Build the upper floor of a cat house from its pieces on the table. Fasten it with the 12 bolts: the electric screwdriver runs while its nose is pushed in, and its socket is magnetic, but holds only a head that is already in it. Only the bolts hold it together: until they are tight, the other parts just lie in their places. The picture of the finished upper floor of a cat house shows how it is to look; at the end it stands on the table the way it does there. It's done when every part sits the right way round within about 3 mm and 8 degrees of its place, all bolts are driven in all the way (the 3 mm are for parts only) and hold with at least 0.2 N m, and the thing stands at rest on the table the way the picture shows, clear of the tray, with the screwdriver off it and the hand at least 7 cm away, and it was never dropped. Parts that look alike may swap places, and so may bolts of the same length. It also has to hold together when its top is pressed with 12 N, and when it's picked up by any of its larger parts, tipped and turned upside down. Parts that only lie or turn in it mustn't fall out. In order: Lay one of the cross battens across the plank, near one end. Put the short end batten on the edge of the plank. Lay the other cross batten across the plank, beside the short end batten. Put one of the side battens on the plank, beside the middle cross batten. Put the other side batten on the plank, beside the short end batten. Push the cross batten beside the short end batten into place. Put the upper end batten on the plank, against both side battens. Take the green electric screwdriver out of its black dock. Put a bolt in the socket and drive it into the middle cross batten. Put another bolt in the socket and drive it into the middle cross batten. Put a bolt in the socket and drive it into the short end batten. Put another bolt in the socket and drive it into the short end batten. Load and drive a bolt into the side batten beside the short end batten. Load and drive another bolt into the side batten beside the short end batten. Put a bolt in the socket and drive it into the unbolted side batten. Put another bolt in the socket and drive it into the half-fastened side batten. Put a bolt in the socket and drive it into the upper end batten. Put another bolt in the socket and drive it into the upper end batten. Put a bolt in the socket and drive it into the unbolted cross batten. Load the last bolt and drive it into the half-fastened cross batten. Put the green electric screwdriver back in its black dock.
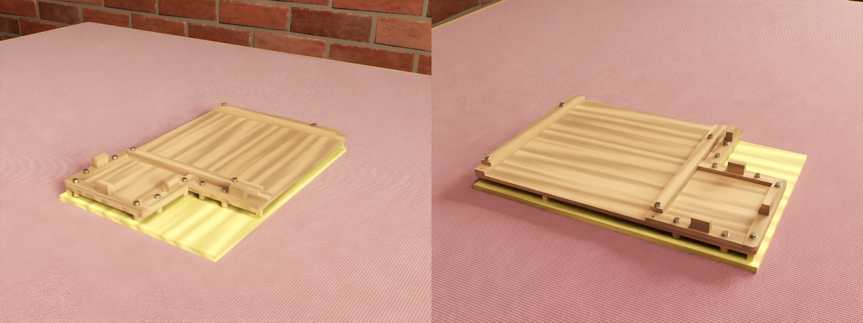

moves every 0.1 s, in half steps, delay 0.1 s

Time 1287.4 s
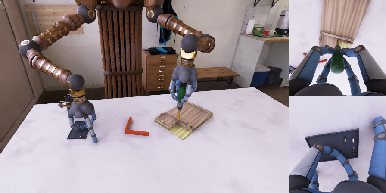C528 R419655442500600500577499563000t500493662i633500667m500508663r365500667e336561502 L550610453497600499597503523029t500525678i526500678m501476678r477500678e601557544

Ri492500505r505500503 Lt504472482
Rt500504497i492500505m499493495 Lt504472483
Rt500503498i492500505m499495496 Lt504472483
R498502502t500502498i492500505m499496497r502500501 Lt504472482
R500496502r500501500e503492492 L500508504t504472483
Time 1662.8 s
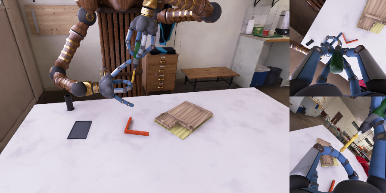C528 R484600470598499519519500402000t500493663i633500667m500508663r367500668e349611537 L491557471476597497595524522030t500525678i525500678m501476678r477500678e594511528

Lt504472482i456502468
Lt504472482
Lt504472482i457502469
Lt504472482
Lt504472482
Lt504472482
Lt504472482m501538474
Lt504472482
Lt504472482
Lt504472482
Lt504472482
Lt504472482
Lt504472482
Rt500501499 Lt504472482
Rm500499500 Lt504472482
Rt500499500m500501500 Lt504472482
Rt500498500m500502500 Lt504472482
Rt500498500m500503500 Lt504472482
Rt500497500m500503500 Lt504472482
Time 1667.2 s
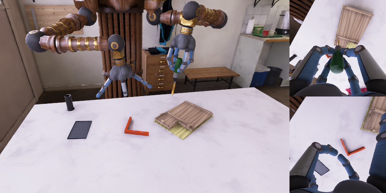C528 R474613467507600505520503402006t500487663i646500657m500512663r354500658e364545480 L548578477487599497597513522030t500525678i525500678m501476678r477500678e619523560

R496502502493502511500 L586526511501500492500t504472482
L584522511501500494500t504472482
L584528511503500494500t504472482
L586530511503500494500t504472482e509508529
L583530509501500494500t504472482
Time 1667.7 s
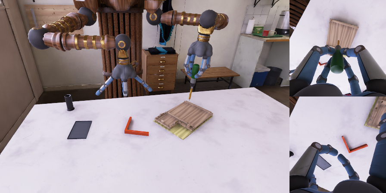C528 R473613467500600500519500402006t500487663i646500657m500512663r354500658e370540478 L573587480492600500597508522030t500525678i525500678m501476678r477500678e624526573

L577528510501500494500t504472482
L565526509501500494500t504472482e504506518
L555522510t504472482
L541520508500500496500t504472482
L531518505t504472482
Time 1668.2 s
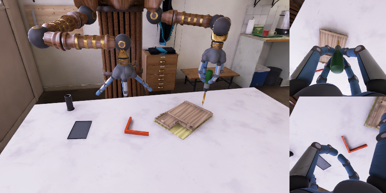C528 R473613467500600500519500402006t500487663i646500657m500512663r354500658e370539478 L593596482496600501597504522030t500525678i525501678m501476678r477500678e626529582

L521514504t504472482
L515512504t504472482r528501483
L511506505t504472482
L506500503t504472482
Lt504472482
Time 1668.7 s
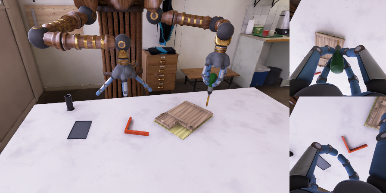C528 R473613467500600500519500402006t500487663i646500657m500512663r354500658e370539478 L599600483496600501597503522030t500525678i525501678m501476678r477500678e626532584

L496496502t504472482
Lt504472482
Lt504472482i457501469
Lt504472482r528502482
Lt504472482
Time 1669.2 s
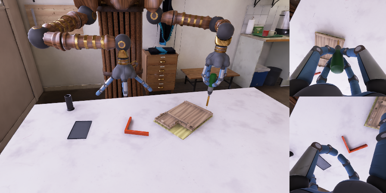C528 R473613467500600500519500402006t500487663i646500657m500512663r354500658e370539478 L599601483497600501597503522030t500525678i525500678m501476678r477500678e626532585

Lt504472482
Lt504472482r529501482
Lt504472482
Lt504472482
Lt504472482
Lt504472482
Lt504472482
Lt504472482
Lt504472482
Lt504472482
Lt504472482
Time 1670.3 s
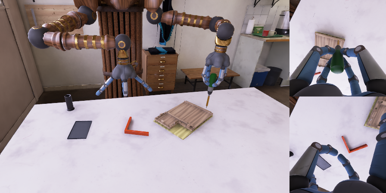C528 R473613467500600500519500402006t500487663i646500657m500512663r354500658e370539478 L599600483497600501597503522030t500525678i525500678m500476678r476500678e626532585

Lt504472482
Lt504472482
Lt504472482
Lt504472482
Lt504472482
Lt504472482
Lt504472482
Lt504472482
Lt504472482
Lt504472482
Lt504472482
Lt504472482m502538474
Lt504472482
Lt504472482
Lt504472482i458501470
Lt504472482
Lt504472482
Lt504472482i457501469
Lt504472482
Lt504472482i458501470
Lt504472482
Lt504472482
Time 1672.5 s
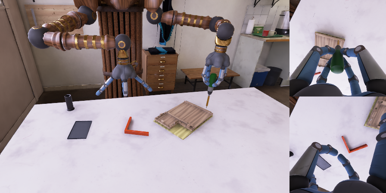C528 R473613467500600500519500402006t500487663i646500657m500512663r354500658e370539478 L599600483497600501597503522030t500525678i525500678m501476678r477500678e626532585

Lt504472482i457501469
Lt504472482
Lt504472482i458501470
Lt504472482
Lt504472482
Lt504472482
Lt504472482
Lt504472482
Lt504472482
Lt504472482
Lt504472482
Lt504472482
Lt504472482
Lt504472482
Lt504472482
Lt504472482
Lt504472482
Lt504472482
Lt504472482
Lt504472482
Lt504472482
Lt504472482
Lt504472482
Lt504472482
Lt504472482
Lt504472482
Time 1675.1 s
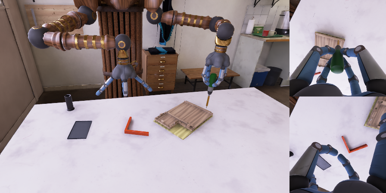C528 R473613467500600500519500402006t500487663i646500657m500512663r354500658e370539478 L599600483497600501597503522030t500525678i525500678m501476678r477500678e626532585

Lt504472482
Lt504472482
Lt504472482
Lt504472482
Lt504472482
Lt504472482
Lt504472482
Lt504472482
Lt504472482
Lt504472482
Lt504472482
Lt504472482
Lt504472482
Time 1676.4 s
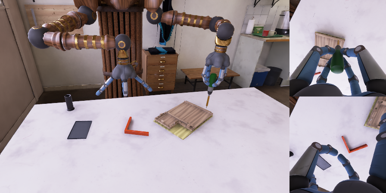C528 R473613467500600500519500402006t500487663i646500657m500512663r354500658e370539478 L599600483497600501597503522030t500525678i525500678m501476678r477500678e626532585

Lt504472482
Lt504472482
Lt504472482
Lt504472482
Lt504472482
Lt504472482
Lt504472482
Lt504472482
Lt504472482
Lt504472482
Lt504472482
Lt504472482
Lt504472482r530501481
Lt504472482
Lt504472482
Lt504472482
L498496502t504472482
L498498502t504472482
L498502502t504472482
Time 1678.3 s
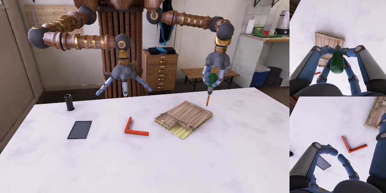C528 R473613467500600500519500402006t500487663i646500657m500512663r354500658e370539478 L599601483497600501597503522030t500525678i525500678m501476678r477500678e626532585

L500504502t504472482
L500504502t504472482
L498506502t504472482
L498506502t504472482
L496506502t504472482
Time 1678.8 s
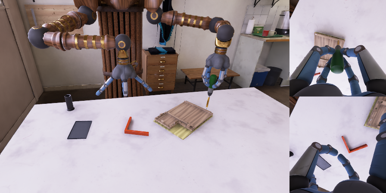C528 R473613467500600500519500402006t500487663i646500657m500512663r354500658e370539478 L599603483497600501597503522030t500525678i525500678m501476678r477500678e626533585

L496504504t504472482
Lt504472482
Lt504472482i458501471
Lt504472482
Lt504472482
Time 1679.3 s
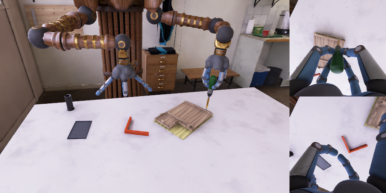C528 R473613467500600500519500402006t500487663i646500657m500512663r354500658e370539478 L599604484497600501597503522030t500525678i525500678m501476678r477500678e626534585

Lt504472482
Lt504472482
Lt504472482
Lt504472482
Lt504472482
Lt504472482
Lt504472482
Lt504472482
Lt504472482
Lt504472482
Lt504472482
Lt504472482
Lt504472482
Lt504472482
Lt504472482
Lt504472482
Lt504472482
Lt504472482
Lt504472482
Lt504472482
Lt504472482
Lt504472482
Lt504472482
Lt504472482
Lt504472482
Lt504472482
Lt504472482
Lt504472482
Lt504472482
Lt504472482
Lt504472482
Lt504472482
Lt504472482
Lt504472482
Lt504472482r530502481
Lt504472482
Lt504472482
Lt504472482
Lt504472482
Lt504472482
Lt504472482
Lt504472482
Lt504472482
Lt504472482
Lt504472482
Lt504472482
Lt504472482
Lt504472482
Lt504472482
Lt504472482
Lt504472482
Lt504472482
Lt504472482
Lt504472482i459501471
Lt504472482
Lt504472483i458501471
Lt504472483
Lt504472483
Lt504472482
Lt504472482
Lt504472482
Lt504472482
Lt504472482
Lt504472482
Lt504472482i459501471
Lt504472482
Lt504472483i458501471
Lt504472483
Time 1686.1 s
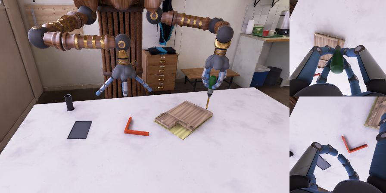C528 R473613467500600500519500402006t500487663i646500657m500512663r354500658e370539478 L599604484497600501597503522029t500525678i525500678m501476678r477500678e626534585

Lt504472482
Lt504472482
Lt504472482i459501471
Lt504472482
Lt504472482
Lt504472483i458501471
Lt504472483
Lt504472482
Lt504472482
Lt504472482i459501471
Lt504472482
Lt504472482
Lt504472483i458501471
Lt504472483
Lt504472482
Lt504472482i459501471
Lt504472482
L496498500t504472482
L494496499t504472483i458501471
Lt504472483
L496494498t504472482r530502480
Lt504472482i459501471
L498494502t504472482i458501471
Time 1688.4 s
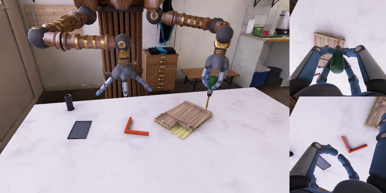C528 R473613467500600500519500402006t500487663i646500657m500512663r354500658e370539478 L599604483497600501597503522030t500525678i525500678m501476678r477500678e626534584

L498496504t504472482
Lt504472482
L498498502t504472482
L498500502t504472482
Lt504472482
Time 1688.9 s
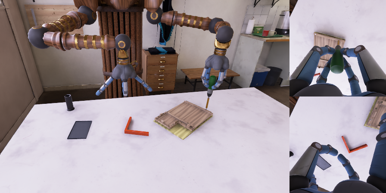C528 R473613467500600500519500402006t500487663i646500657m500512663r354500658e370539478 L599604483497600501597503522029t500525678i525500678m501476678r477500678e626534584

Lt504472483r530502481
Lt504472483
Lt504472483
Lt504472483
Lt504472483
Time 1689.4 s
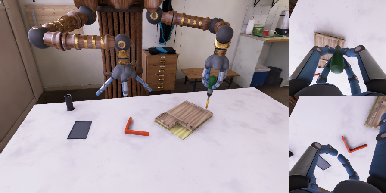C528 R473613467500600500519500402006t500487663i646500657m500512663r354500658e370539478 L599604483497600501597503522029t500525678i525500678m501476678r477500678e626534585

Lt504472483
Lt504472483
Lt504472483
Lt504472483
Lt504472483
Lt504472483
Lt504472483
Lt504472483
Lt504472483
Lt504472483
Lt504472483
Lt504472483
Lt504472483
Lt504472483
Lt504472483
Lt504472483
Lt504472483
Lt504472483
Lt504472483
Lt504472483
Lt504472482i459500471
Lt504472482
Lt504472482i458500471
Lt504472482
Lt504472482
Lt504472482
Lt504472482
Lt504472482
Lt504472482
Lt504472482
Lt504472482
Lt504472482
Lt504472482
Lt504472482
Lt504472482
Lt504472482
Lt504472482
Lt504472482
Lt504472482
Lt504472482
Lt504472482
Lt504472482
Lt504472482
Lt504472482
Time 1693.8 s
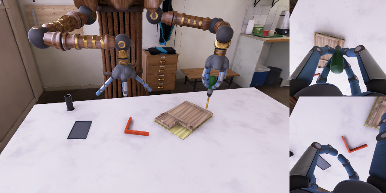C528 R473613467500600500519500402006t500487663i646500657m500512663r354500658e370539478 L599604483497600501597503522029t500525678i525500678m501476678r477500678e626534584

Lt504472482
Lt504472482
Lt504472482
Lt504472482
Lt504472482
Lt504472482
Lt504472482
Lt504472482
Lt504472482
Lt504472482
Lt504472482
Lt504472482
Lt504472482
Lt504472482
Lt504472482
Lt504472482
Lt504472482
Lt504472482
Lt504472482
Lt504472482
Lt504472482
Lt504472482
Lt504472482
Lt504472482
Lt504472482
Lt504472482
Lt504472482
Lt504472482m501538473
Lt504472482
Lt504472482
Lt504472482
Lt504472482
Lt504472483
Lt504472483
Lt504472483
Lt504472483
Lt504472482
Lt504472482
Lt504472482
Lt504472482
Lt504472483
L498504502t504472483
Lt504472483
L496504500t504472483
L496504500t504472483
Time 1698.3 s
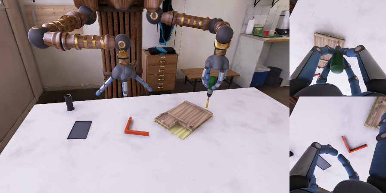C528 R473613467500600500519500402006t500487663i646500657m500512663r354500658e370539478 L599604483497600501597503522029t500525678i525500678m500476678r477500678e626534585

L498504502t504472483
L498504502t504472483
L498506502t504472483m502538474
Lt504472483
Lt504472483
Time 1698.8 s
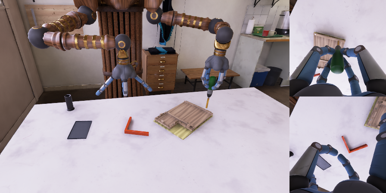C528 R473613467500600500519500402006t500487663i646500657m500512663r354500658e370539478 L599605483497600501597503522029t500525678i525500678m500476678r476500678e626535584

Lt504472483
L498506502t504472483
Lt504472483i459501471
Lt504472483r530501481
Lt500473483i460500472m500539473r538500473
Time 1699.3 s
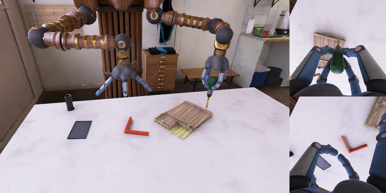C528 R473613467500600500519500402006t500487663i646500657m500512663r354500658e370539478 L599605483497600501597503522029t500525678i525500678m500476678r476500678e626535584

hold
hold
Le475612491
hold
L498502500
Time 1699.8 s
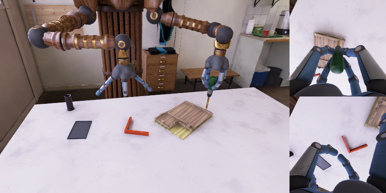C528 R473613467500600500519500402006t500487663i646500657m500512663r354500658e370539478 L599605483497600501598503522029t500525678i525500678m500476678r477500678e625542584

L496486496
L496478496
L496480500i459500472
L496482502r537500474
L496488502
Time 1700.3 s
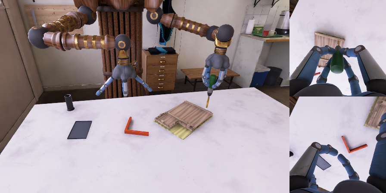C528 R473613467500600500519500402006t500487663i646500657m500512663r354500658e370539478 L599602482497600501597503522029t500525678i525500678m500476678r477500678e623547583

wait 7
Li459499471
hold
Lr537501474
hold
hold
hold
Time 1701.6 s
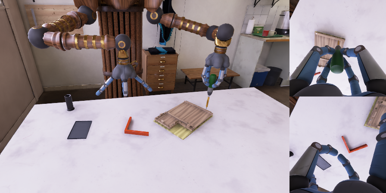C528 R473613467500600500519500402006t500487663i646500657m500512663r354500658e370539478 L599601482497600501597503522030t500525678i525500678m500476678r477500678e623547583

hold
hold
hold
hold
hold
hold
hold
hold
hold
Lm499539473
hold
hold
hold
hold
hold
hold
hold
hold
hold
hold
hold
hold
hold
hold
hold
hold
hold
hold
hold
hold
hold
hold
hold
Lm500539472
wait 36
Lr536501475
hold
Li458499470
hold
hold
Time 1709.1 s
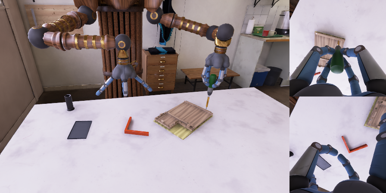C528 R473613467500600500519500402006t500487663i646500657m500512663r354500658e370539478 L599601482497600501597503522030t500525678i525500678m500476678r477501678e623547583

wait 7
L501498506
L503500510
L501502508
L498502504
L498502502
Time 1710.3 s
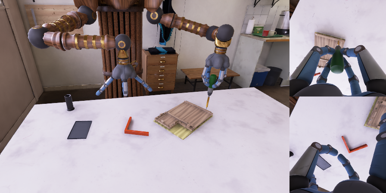C528 R473613467500600500519500402006t500487663i646500657m500512663r354500658e370539478 L599603484497600501597503522030t500525678i525500678m500476678r477501678e623547584

L498504500
L496504500
L496502502
Lm501539473
hold
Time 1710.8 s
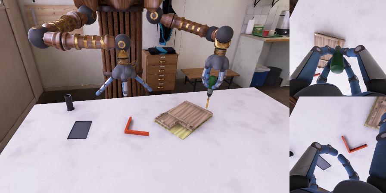C528 R473613467500600500519500402006t500487663i646500657m500512663r354500658e370539478 L599604484497600501597503522029t500525678i525500678m500476678r477501678e623548584

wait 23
Lt501473484
Lt501473484
hold
hold
Lt501473483
Lt501473483
Lt501473483
hold
hold
hold
hold
hold
hold
hold
Lt501473483
Lt501473483
Lt501473483
Lt501473483
Lt501473483
Lt501473483
Lt501473483
Lt501473483
Lt501473483
Lt501473483
Lt501473483
Lt501473483
Lt501473483
Lt501473483
Lt501473483
Lt501473483
Lt501473483
Lt501473483
Lt501473483
Lt501473483
Lt501473483
Lt501473483
Lt501473483
Lt501473483
Lt501473483
Lt501473483
Lt501473483i458499469
Lt501473483
Lt501473483
Lt501473484r536501476
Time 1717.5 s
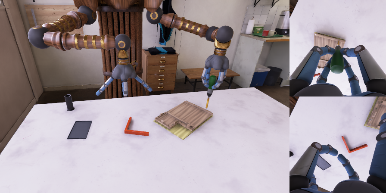C528 R473613467500600500519500402006t500487663i646500657m500512663r354500658e370539478 L599604484497600501597503522030t500525678i525500678m500476678r477501678e623548584

Lt501473484
Lt501473483m501539472
Lt501473483
Lt501473483
Lt501473484
Lt501473484
Lt501473483
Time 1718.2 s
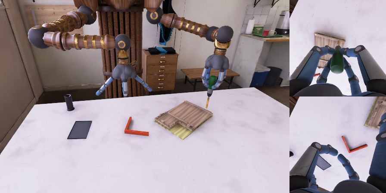C528 R473613467500600500519500402006t500487663i646500657m500512663r354500658e370539478 L599604484497600501597503522030t500525678i525500678m500476678r477501678e623548584

Lt501473483
Lt501473483
Lt501473484
Lt501473484
Lt501473483
Lt501473483
Lt501473483
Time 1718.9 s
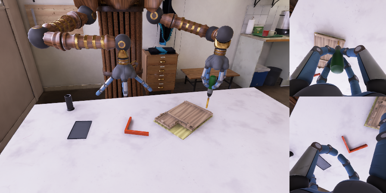C528 R473613467500600500519500402006t500487663i646500657m500512663r354500658e370539478 L599604484497600501597503522030t500525678i525500678m500476678r477501678e623548584

Lt501473484
Lt501473484
Lt501473483
Lt501473483
Lt501473483
Lt501473483
Lt501473483
Lt501473483
Lt501473483
L498500502t501473483
L498502502t501473483
L498504502t501473483
L498504502t501473483
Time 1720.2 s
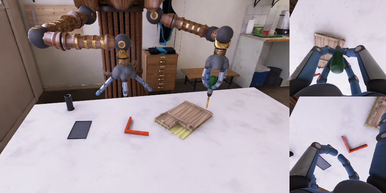C528 R473613467500600500519500402006t500487663i646500657m500512663r354500658e370539478 L599604484497600501597503522029t500525678i525500678m500476678r477501678e623549585

L498504500t501473483
L498506500t501473483
Lt501473484
L496504502t501473484
L496506502t501473484r536500476
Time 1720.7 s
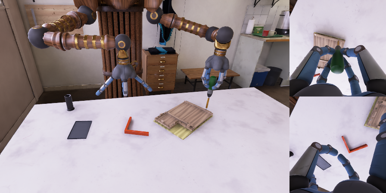C528 R473613467500600500519500402006t500487663i646500657m500512663r354500658e370539478 L599605483497600501597503522029t500525678i525500678m500476678r477501678e623549584

Lt501473483i458500470
Lt501473483
Lt501473484
L496506502t501473484m501539473
Lt501473483
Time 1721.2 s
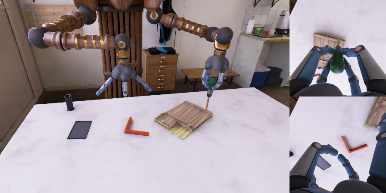C528 R473613467500600500519500402006t500487663i646500657m500512663r354500658e370539478 L599606484497600501597503522030t500525678i525500678m500476678r477500678e623549585

Lt501473483
Lt501473483
Lt501473483
Lt501473483i458499469e468582481
L498498500t501473483
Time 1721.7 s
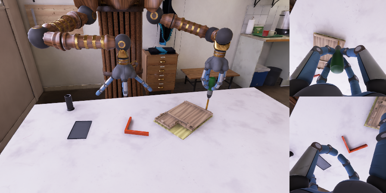C528 R473613467500600500519500402006t500487663i646500657m500512663r354500658e370539478 L599606484497600501598503522030t500525678i525500678m500476678r477500678e623550585

L498506502t501473483
L498502502t501473484
L496504502t501473484m500539472r536501476
Lt501473483
L498504502t501473483
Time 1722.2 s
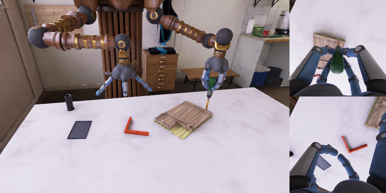C528 R473613467500600500519500402006t500487663i646500657m500512663r354500658e370539478 L599607484497600501597503522029t500525678i525500678m500476678r477500678e619561583

L498506502t501473483
Lt501473484
L496504502t501473484
L496506502t501473484
Lt501473484
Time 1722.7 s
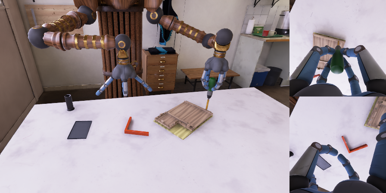C528 R473613467500600500519500402006t500487663i646500657m500512663r354500658e370539478 L599607484497600500597503522029t500525678i525500678m500476678r476500678e619561584

Lt501473484
L498506502t501473484
Lt501473484
Lt501473484
Lt501473484
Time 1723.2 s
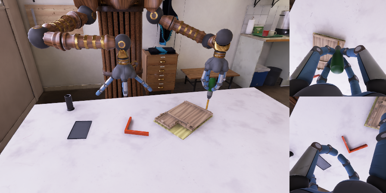C528 R473613467500600500519500402006t500487663i646500657m500512663r354500658e370539478 L599608484497600500597503522029t500525678i525500678m500476678r476501678e619561584

L496506502t501473484
Lt501473484i458499470
Lt501473484
L496506500t501473484
Lt501473484
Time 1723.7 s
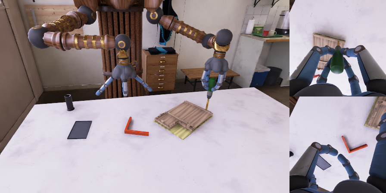C528 R473613467500600500519500402006t500487663i646500657m500512663r354500658e370539478 L599608484497600500597503522029t500525678i525500678m500476678r476501678e619561584

L498506502t501473484
Lt501473484
Lt501473484
L496506502t501473484
Lt501473484
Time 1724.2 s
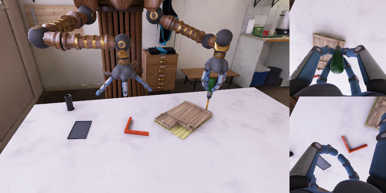C528 R473613467500600500519500402006t500487663i646500657m500512663r354500658e370539478 L599608484497600501597503522029t500525678i525500678m500476678r476501678e619561584

Lt501473484
Lt501473484
L498508502t501473484
Lt501473484
Lt501473484
